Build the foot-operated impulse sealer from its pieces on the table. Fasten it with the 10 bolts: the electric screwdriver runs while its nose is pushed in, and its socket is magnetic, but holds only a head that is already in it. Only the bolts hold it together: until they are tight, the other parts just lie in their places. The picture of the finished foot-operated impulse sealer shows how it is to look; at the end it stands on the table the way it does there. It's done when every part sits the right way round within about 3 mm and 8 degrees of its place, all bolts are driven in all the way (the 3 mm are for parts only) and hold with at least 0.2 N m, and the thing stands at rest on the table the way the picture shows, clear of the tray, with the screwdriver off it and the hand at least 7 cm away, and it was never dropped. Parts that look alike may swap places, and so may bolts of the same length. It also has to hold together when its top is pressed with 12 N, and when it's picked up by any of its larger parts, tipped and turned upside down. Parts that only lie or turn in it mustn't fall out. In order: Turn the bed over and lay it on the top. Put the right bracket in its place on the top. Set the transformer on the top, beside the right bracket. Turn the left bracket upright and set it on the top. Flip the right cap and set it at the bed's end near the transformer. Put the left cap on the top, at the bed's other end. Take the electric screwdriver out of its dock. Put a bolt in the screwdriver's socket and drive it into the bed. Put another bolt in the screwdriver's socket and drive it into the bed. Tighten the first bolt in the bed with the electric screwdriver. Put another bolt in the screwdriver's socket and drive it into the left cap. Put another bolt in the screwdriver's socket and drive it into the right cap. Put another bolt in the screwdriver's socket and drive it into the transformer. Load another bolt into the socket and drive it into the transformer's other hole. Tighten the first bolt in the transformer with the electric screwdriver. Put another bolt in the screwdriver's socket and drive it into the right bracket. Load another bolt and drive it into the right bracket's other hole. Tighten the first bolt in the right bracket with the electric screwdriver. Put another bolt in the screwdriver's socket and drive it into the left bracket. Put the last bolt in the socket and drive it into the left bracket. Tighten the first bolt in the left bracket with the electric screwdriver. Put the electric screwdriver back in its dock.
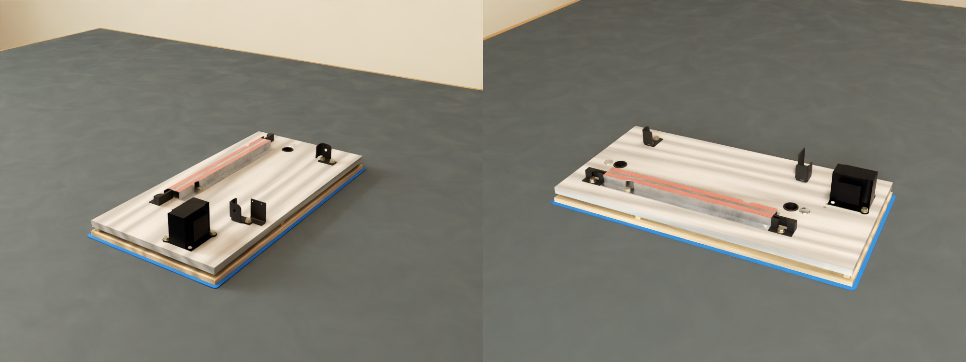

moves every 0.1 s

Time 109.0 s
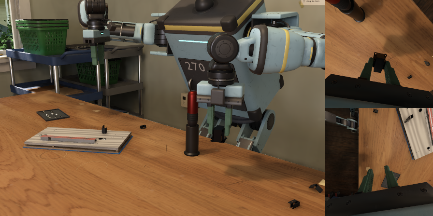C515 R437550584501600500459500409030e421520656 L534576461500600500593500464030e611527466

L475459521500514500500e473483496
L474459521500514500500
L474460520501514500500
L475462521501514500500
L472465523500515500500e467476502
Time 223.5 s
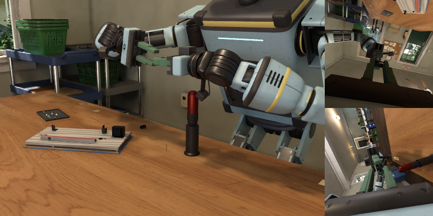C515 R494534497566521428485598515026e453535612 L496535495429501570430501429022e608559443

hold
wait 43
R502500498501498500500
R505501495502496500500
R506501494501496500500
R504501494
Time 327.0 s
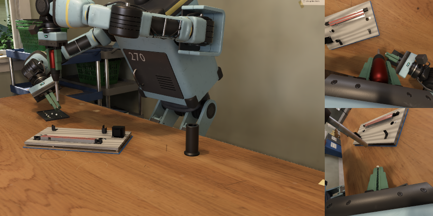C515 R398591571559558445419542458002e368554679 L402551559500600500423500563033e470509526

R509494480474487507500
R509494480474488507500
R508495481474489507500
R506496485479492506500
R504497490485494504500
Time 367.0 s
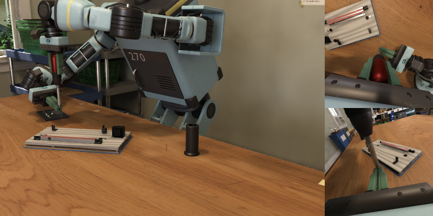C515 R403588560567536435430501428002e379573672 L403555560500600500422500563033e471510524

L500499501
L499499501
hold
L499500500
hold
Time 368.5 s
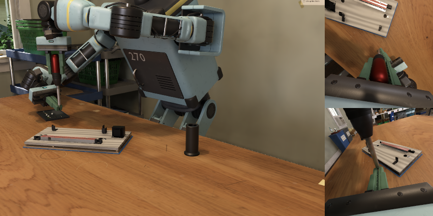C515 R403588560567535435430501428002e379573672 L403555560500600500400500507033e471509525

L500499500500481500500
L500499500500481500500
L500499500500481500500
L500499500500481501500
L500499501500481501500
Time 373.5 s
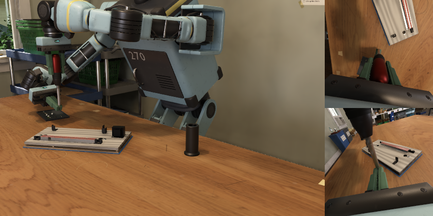C515 R403588560567535435430501428001e379572672 L403555560500600500427500432033e471512525

R500500500500500500514
R500500500500500500508
hold
hold
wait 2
R497499503
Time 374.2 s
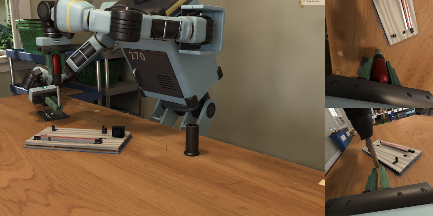C515 R403588560567535435430501428009e379572672 L403556560500600500427500432033e471512525

R491498510501500500500
R486499517506502501500 L500497498500501500500
R487503521516504502500 L501493492500504500500
R490507523524506503500 L502492481500508500500
R491509524527508504500 L503499466500515501500
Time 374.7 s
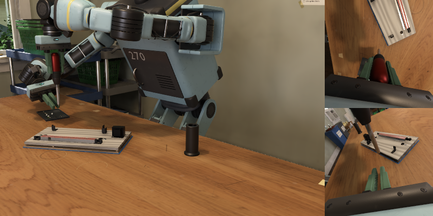C515 R397589569563550440426514434009e375565678 L403554556500600500423500437033e472511523

R490509524528510505500 L504507454500519500500
R490509523527511505500 L505511449500521500500
R490509523526512506505 L505511448500521500500
R491509524526513507500 L504510449500521500500
R491507524525514508497 L504510451500521500500
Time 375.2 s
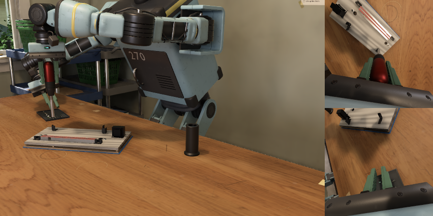C515 R392594582545581462412531463014e369554680 L406559529500600500405500470033e481514515

R490507524524515510500 L505511452500522500500
R490506524523516511500 L505511458499519500500
R491506524522517511500 L503512472499512500500
R491506525520517512500 L501511485500507500500
R490506525519516513500 L500506495
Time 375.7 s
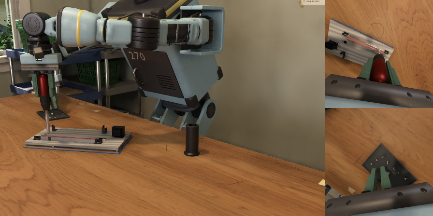C515 R387597595519598490402519504011e366549677 L408566511500600500400500498033e485517512

R490504522517515513500
R493503517513512511500
R496502511508508507500
hold
R500500502501501501500
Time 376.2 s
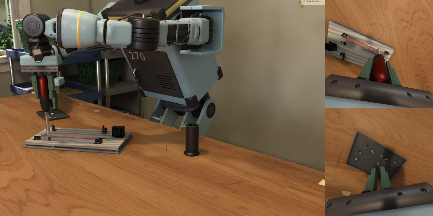C515 R383599603502600508403500525011e366549674 L408566510500600500400500499033e485517512

hold
hold
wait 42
R500501500
R500505499 L500503500
R500510499 L499508500
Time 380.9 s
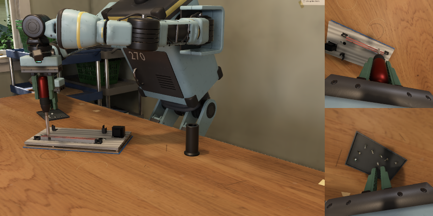C515 R383600603502600508403500525011e366549674 L408567511500600500400500499033e485518512

R500512499 L499508500
R500511500 L500504501
R500508500 L500502501
R500505500 L500502500
R500503500 L500502500
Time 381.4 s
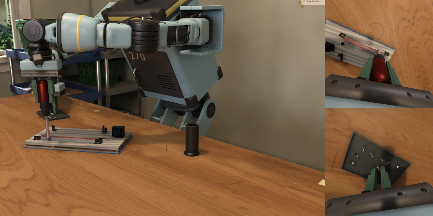C515 R383605603502600508403500525011e367551674 L407570511500600500400500499033e484519512

hold
L501502500
hold
L500502500500500500500
hold
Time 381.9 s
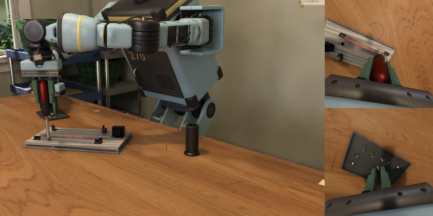C515 R383605603502600508403500525011e367551674 L408570511500600500400500499033e485519512

Re502508500
hold
hold
hold
hold
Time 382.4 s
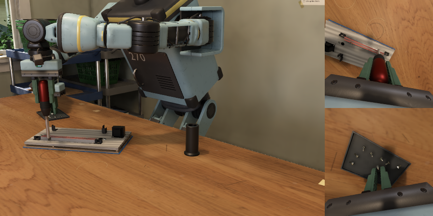C515 R383605603502600508403500525011e367553674 L408570511500600500400500499033e485520512

hold
hold
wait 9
R500501500500500500497 L500501500
L500499500
R499501500500500500497 L500498500
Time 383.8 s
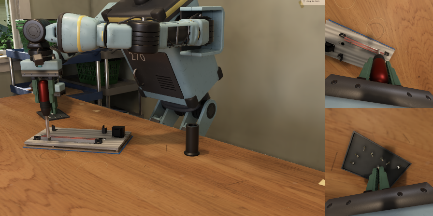C515 R383605603502600508403500525005e367553674 L408570511500600500400500499033e485520512

hold
hold
L500500500
L500501500
R500501501501500500504 L500502500
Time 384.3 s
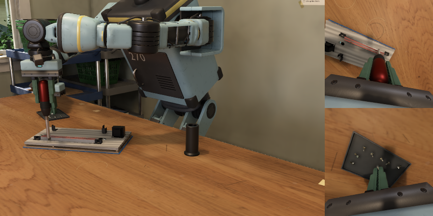C515 R383605603502600508403500525002e367553674 L408570511500600500400500499033e485520512

L500501500
R500501500
hold
hold
hold
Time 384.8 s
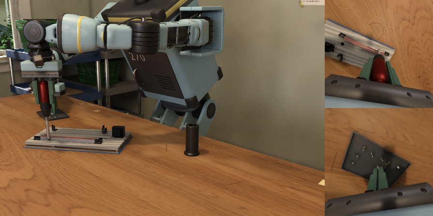C515 R383605603502600509403500525002e367553674 L408570511500600500400500499033e485520512

hold
hold
hold
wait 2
Re503507501
hold
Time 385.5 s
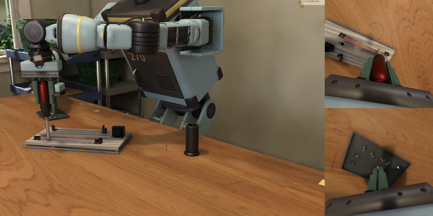C515 R383605603502600509403500525002e368554674 L408571511500600500400500499033e485520512

hold
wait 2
L500500500
L500502500
L500503500
L499504500
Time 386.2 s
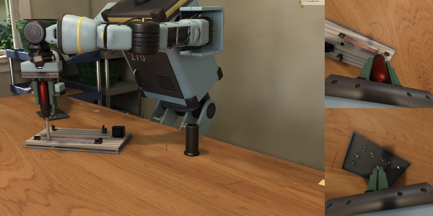C515 R383605603502600509403500525002e368555674 L408571511500600500400500499033e485520512

L499506500
hold
L500504499
hold
L501504500
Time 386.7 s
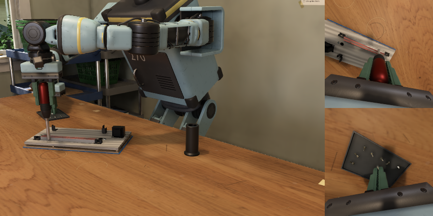C515 R383605603502600509403500525002e368555674 L408571511500600501400500499033e484521512

L500504501
hold
hold
hold
hold
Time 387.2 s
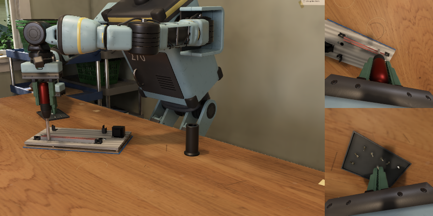C515 R383605603502600509403500525002e368555674 L408572511500600500400500499033e485521512

hold
hold
hold
hold
hold
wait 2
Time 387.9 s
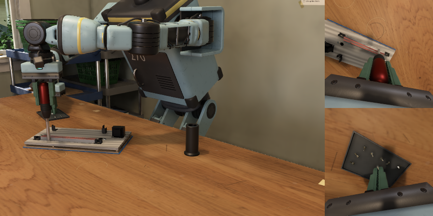C515 R383605603502600509403500525002e368555674 L408572511500600500400500499033e485521512

Le500506500
hold
hold
hold
hold
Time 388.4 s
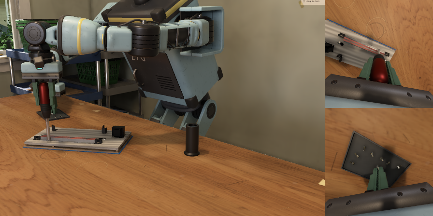C515 R383605603502600509403500525002e368555674 L408572511500600500400500499033e485522512

R500493499499499499500 L500504499
R500483498497498498500
R504481489493493494500 L499505499
R509489479487487489500
R512494473483484486500 L499506499
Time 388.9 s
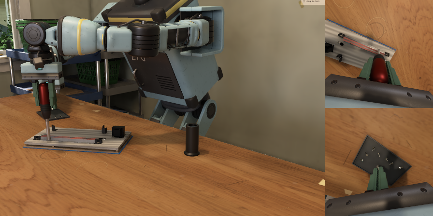C515 R385599598511599499401511513002e367553674 L408572511500600500400500499033e484522512

R512495473481483486500
R512495473479483487500 L499506499
R512495473478483488500
R511494473477484490500 L500506499
R512493473476485491500
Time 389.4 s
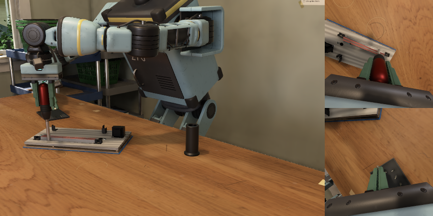C515 R392596584538588470409530473002e369557677 L408572511500600500400501499033e484522512

R512493474476486492500
R512492474475487492500
R511492474474488493500
R510493474473489494500
R510493475473491496500
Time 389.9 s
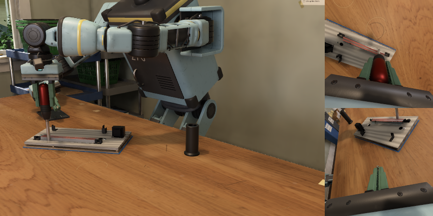C515 R399591570559560446423521440002e375566676 L408573511500600501400500499033e484522512

R510492476473492497500
R509493479477494497500
R507496485483496498500
R504498491491498499500
hold
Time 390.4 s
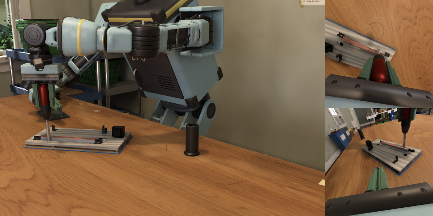C515 R403588561567536435430500428002e382576671 L408573511500600501400500498033e484522512

R499500499499500500500
hold
hold
hold
hold
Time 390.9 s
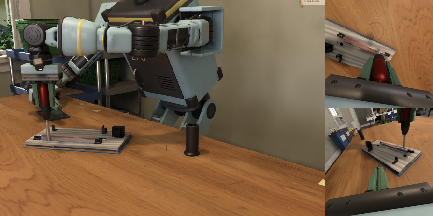C515 R403588560567535434430499428002e382576671 L408573511500600501400500499033e484522512

hold
hold
hold
hold
hold
